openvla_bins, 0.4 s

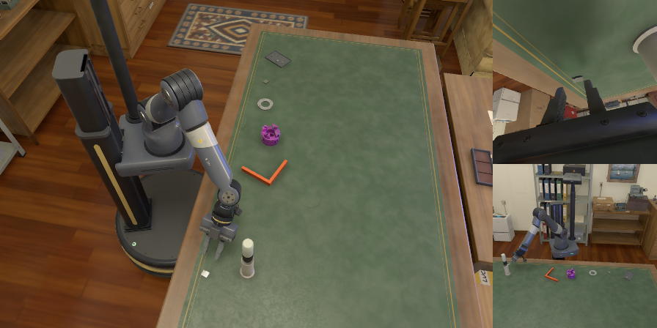R -114 289 1216, -28 91 32, 92 35 -19, 32. Base. Camera 1205, 0 -59 -80

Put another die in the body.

117 162 129 118 136 134 75 128 128 128
